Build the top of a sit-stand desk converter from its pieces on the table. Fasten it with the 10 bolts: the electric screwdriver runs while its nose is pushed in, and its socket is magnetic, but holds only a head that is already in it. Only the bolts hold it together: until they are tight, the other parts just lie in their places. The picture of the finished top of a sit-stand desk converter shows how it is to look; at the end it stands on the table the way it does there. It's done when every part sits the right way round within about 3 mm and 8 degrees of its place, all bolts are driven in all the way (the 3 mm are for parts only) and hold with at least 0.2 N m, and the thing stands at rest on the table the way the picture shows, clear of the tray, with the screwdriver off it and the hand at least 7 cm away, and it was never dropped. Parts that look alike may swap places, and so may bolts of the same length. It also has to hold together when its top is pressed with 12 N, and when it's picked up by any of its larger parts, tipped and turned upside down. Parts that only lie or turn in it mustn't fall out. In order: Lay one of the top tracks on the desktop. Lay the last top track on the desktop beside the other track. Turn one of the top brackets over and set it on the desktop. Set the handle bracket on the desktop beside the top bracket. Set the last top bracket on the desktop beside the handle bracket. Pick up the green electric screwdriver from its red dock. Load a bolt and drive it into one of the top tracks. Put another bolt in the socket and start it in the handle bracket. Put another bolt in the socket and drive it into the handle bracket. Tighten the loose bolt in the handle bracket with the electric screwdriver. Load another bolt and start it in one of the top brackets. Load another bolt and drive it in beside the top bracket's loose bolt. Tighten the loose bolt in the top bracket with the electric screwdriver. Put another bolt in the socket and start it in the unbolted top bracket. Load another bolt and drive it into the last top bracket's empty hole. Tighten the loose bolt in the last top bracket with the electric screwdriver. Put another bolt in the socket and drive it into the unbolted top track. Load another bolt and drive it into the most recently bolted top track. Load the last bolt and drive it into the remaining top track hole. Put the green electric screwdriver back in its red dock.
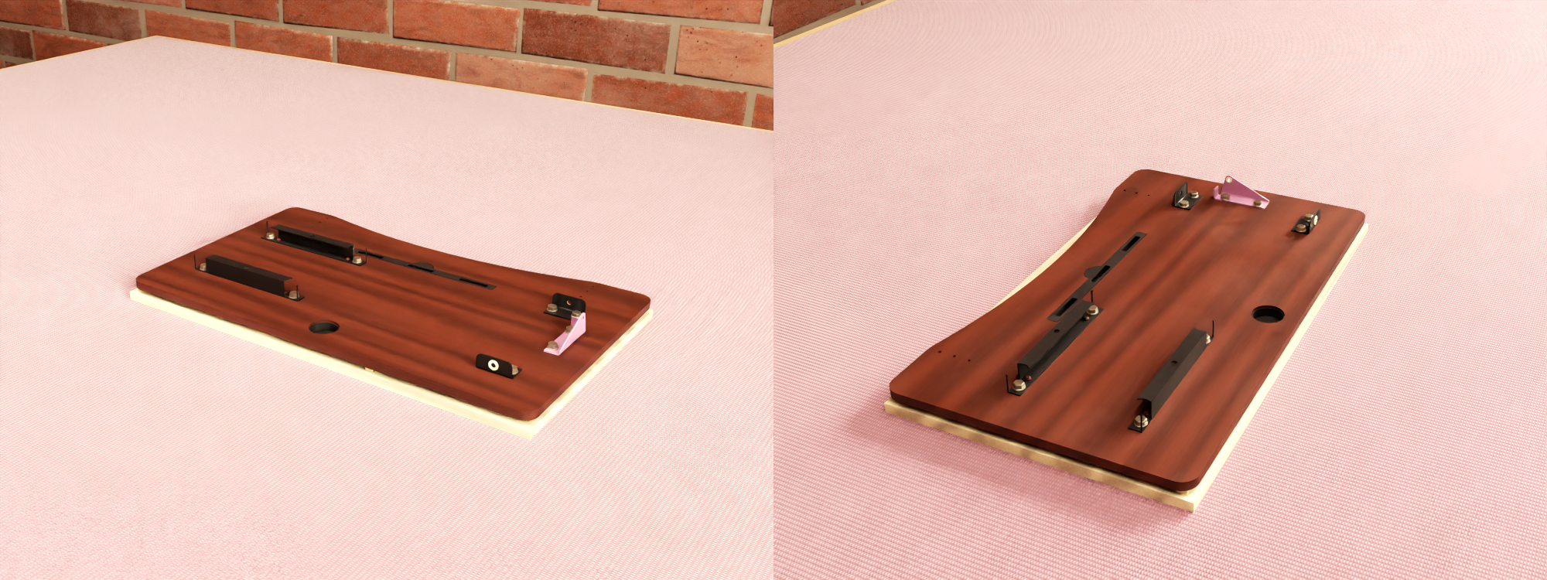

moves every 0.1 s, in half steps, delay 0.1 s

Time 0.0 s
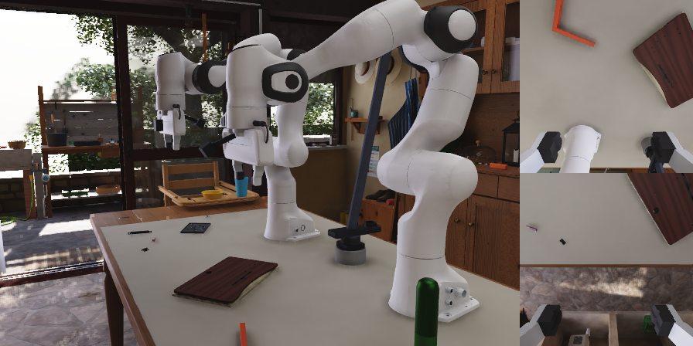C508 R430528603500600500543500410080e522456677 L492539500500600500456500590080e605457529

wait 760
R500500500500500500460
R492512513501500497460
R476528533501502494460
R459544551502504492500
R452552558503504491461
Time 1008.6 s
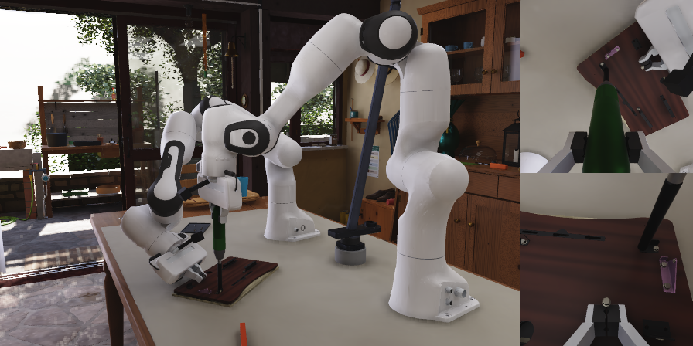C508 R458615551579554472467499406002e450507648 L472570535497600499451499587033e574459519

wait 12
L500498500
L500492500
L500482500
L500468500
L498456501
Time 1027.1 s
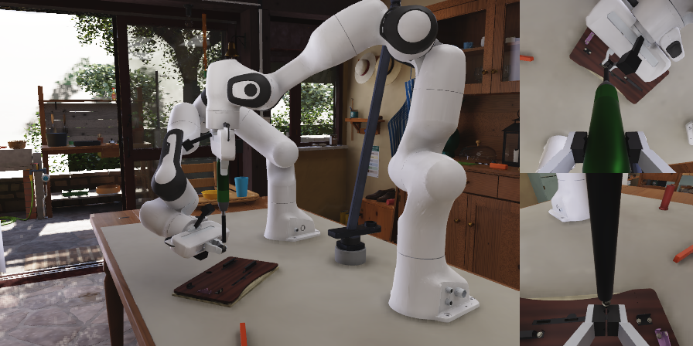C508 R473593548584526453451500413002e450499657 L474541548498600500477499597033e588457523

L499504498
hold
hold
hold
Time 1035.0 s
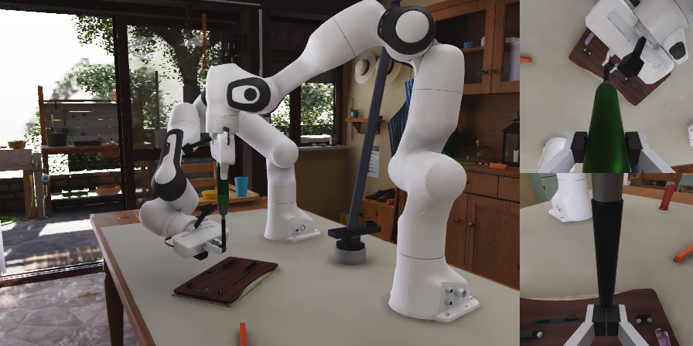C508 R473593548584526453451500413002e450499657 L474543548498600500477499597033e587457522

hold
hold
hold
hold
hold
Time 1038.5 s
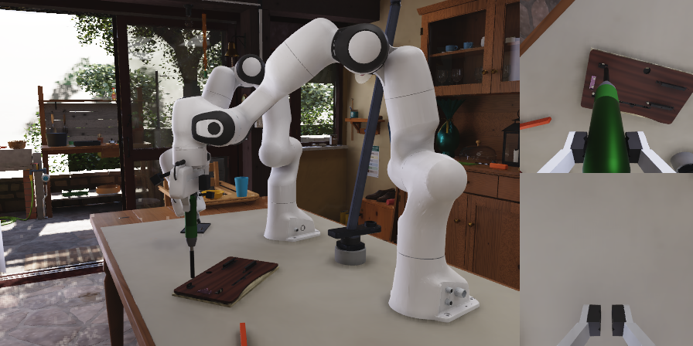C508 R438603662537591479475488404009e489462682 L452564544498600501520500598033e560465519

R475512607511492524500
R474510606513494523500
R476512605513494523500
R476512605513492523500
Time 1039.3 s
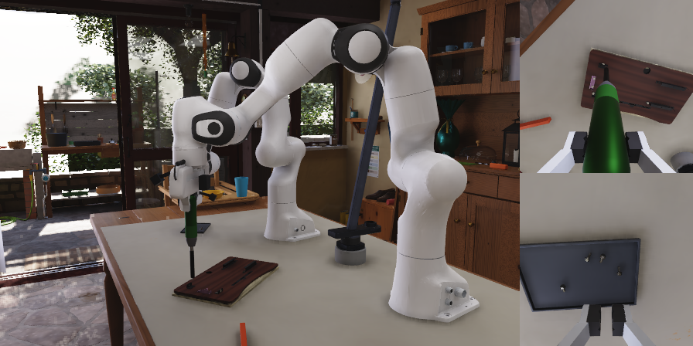C508 R428608707507600496488497401009e487464695 L452564544498600501520500598033e560465519

R485538565508494516500
R492546532
R498536508
R500516500
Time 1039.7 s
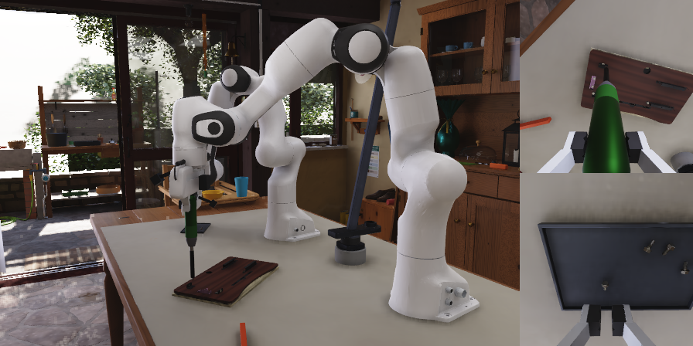C508 R426617716501600499491499400009e480470702 L452564544498600500520500598033e560465519

hold
R500500500
hold
hold
hold
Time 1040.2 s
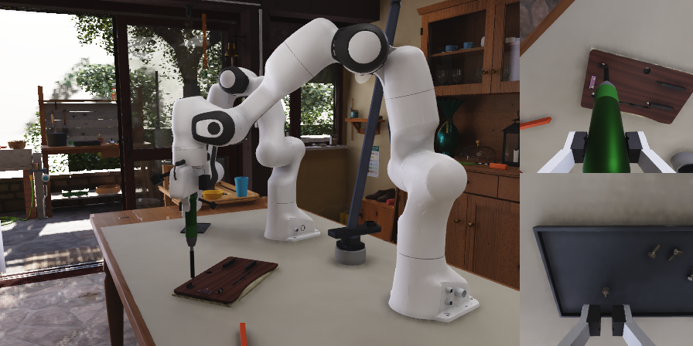C508 R426617716500600500491500400009e479470702 L452564544498600501520500598033e560465519

hold
hold
hold
hold
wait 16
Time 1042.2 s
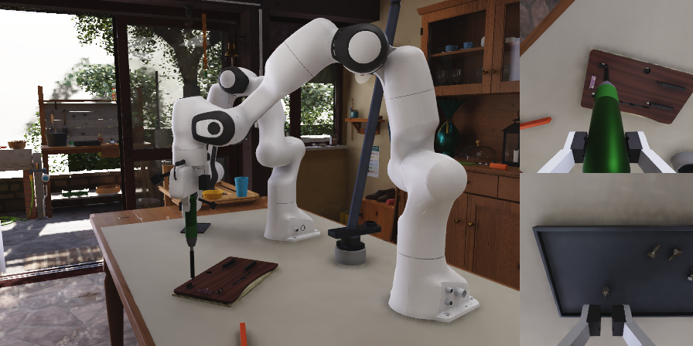C508 R426617716500600500491500400009e479470702 L452564544498600501520500598033e560465519

hold
hold
hold
hold
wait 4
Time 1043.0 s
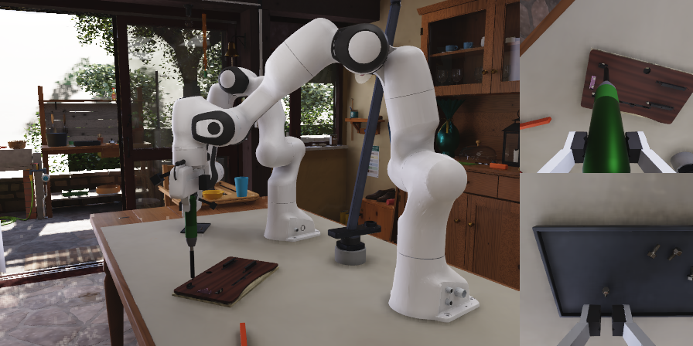C508 R426617716500600500491500400009e479470702 L452564544498600501520500598033e560465519

hold
hold
hold
hold
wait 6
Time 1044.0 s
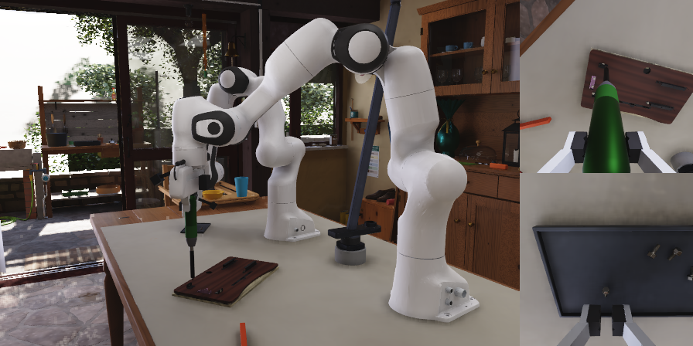C508 R426617716500600500491500400009e479470702 L452564544498600501520500598033e560465519

hold
hold
hold
hold
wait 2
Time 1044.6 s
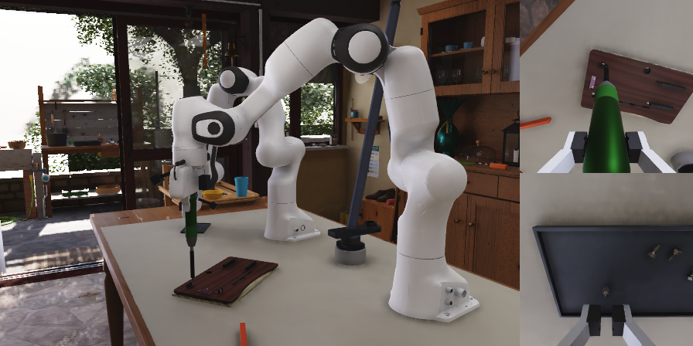C508 R426617716500600500491500400009e479470702 L452564544498600501520500598033e560465519

hold
hold
hold
hold
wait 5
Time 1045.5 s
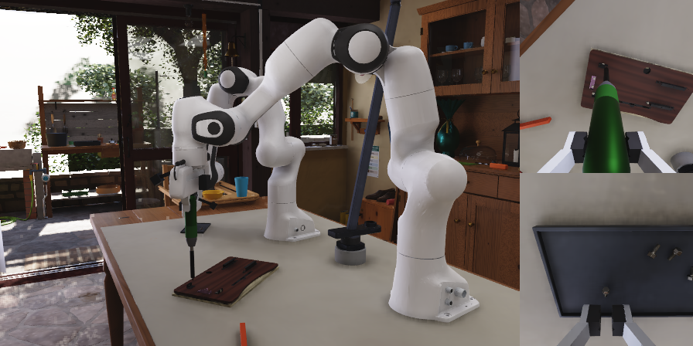C508 R426617716500600500491500400009e479470702 L452564544498600501520500598033e560465519

hold
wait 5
L500500500501502502500
L502504499499502503500
L503506501499500503500
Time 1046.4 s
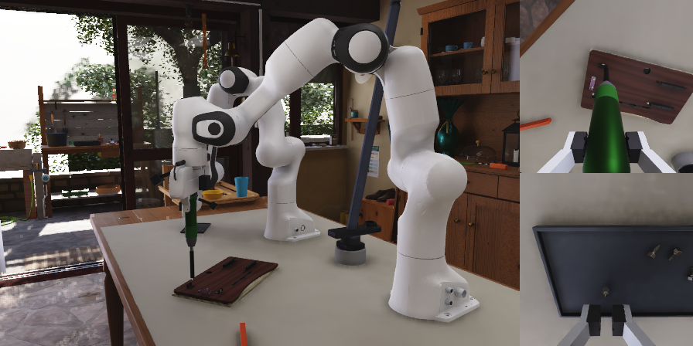C508 R426617716500600500491500400009e479470702 L452564544497600501520500598033e560465519

L503508501
L502508499
L500506500
L500502500
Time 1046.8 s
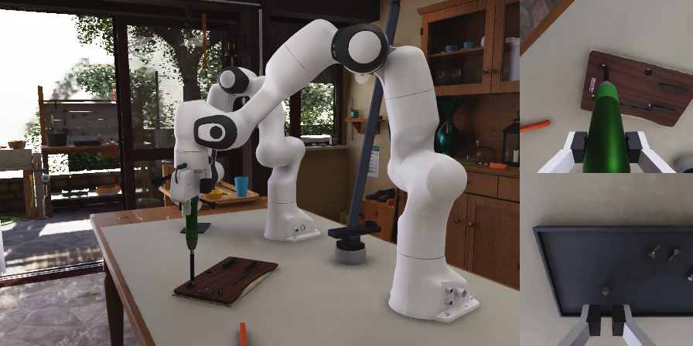C508 R426617716500600500491500400009e479470702 L453566544497600501520500598033e559465519

hold
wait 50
L500500500
L498500501499500498500
L498500501
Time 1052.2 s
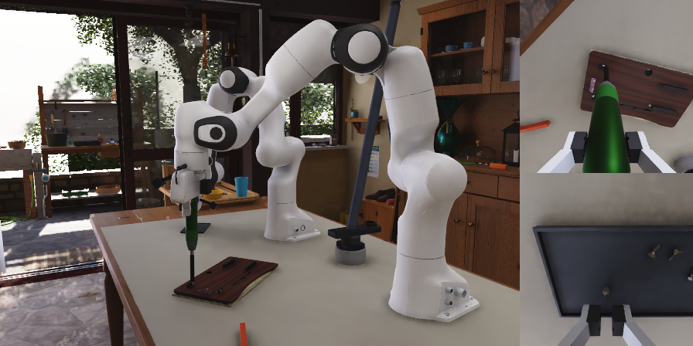C508 R426617716500600500491500400009e479470702 L453567544497600500520500598033e559465519

hold
hold
hold
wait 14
L500502500
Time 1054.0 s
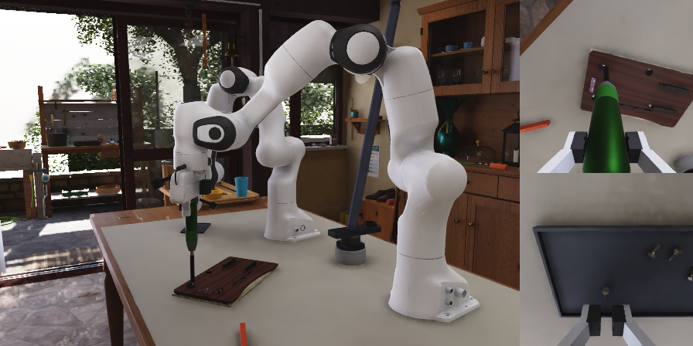C508 R426617716500600500491500400009e479470702 L452567544497600500520500598033e559465519

L500506500
L500508500
L500506500
L500504500
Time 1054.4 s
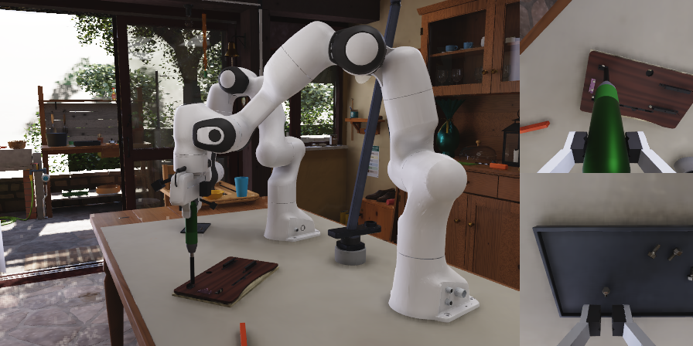C508 R426617716500600500491500400009e479470702 L452569544497600500520500598033e558466519

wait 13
L500500500
L500504500
L500508500
L500510500
hold
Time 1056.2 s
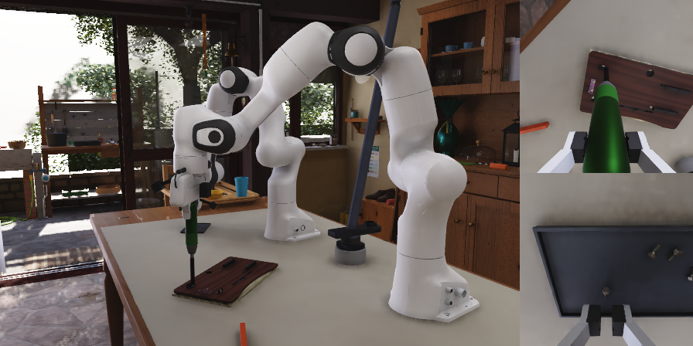C508 R426617716500600500491500400009e479470702 L452569544498600500520500598033e557466519

L502510499
hold
L502510499
L501510502
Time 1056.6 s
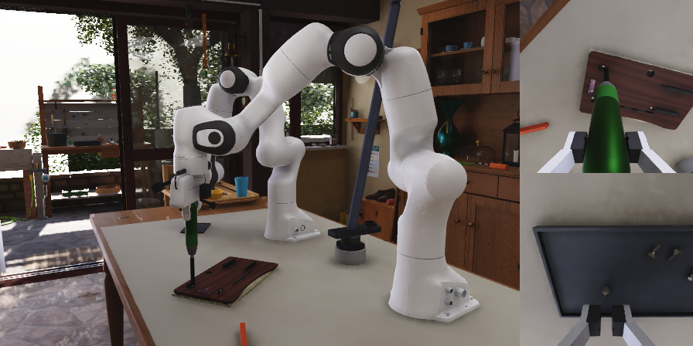C508 R426617716500600500491500400009e479470702 L452570544498600500520500598033e557466519

hold
hold
L502510499
hold
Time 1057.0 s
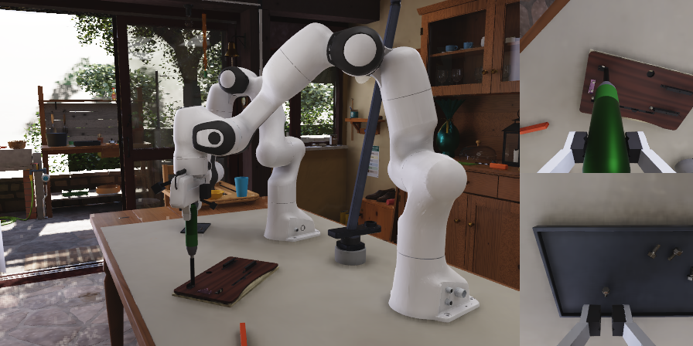C508 R426617716500600500491500400009e479470702 L452570544498600500520501598033e557466519

L502504499
L500498500
L500498500
L502498499
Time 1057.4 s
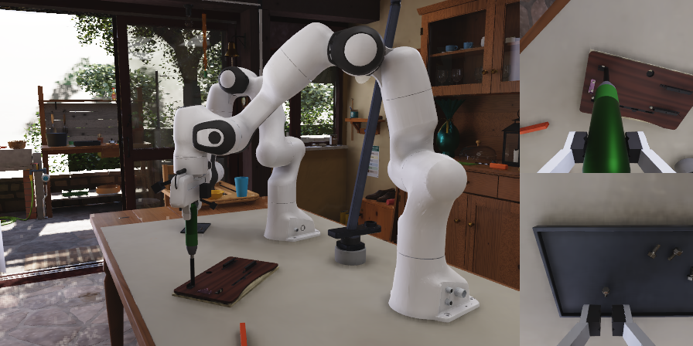C508 R426617716500600500491500400009e479470702 L452569544498600500520501598033e558466519

hold
hold
hold
hold
hold
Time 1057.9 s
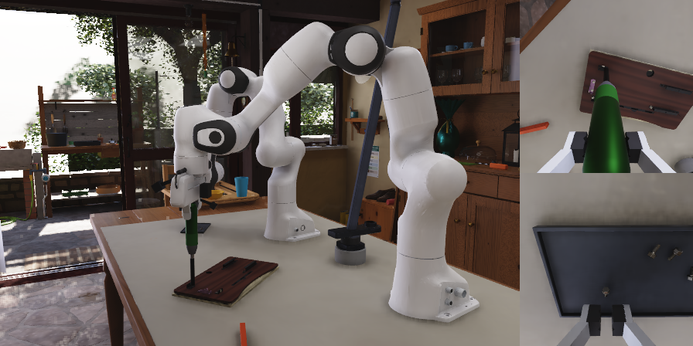C508 R426617716500600500491500400009e479470702 L453569544497600500520500598033e558466519

hold
hold
hold
hold
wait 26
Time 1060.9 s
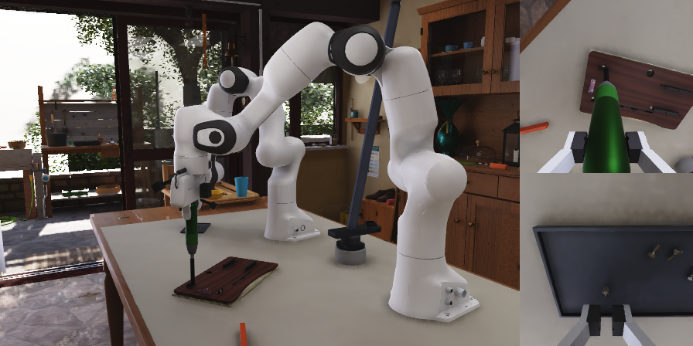C508 R426617716500600500491500400009e479470702 L453569544497600500520500598033e558466519

hold
hold
hold
hold
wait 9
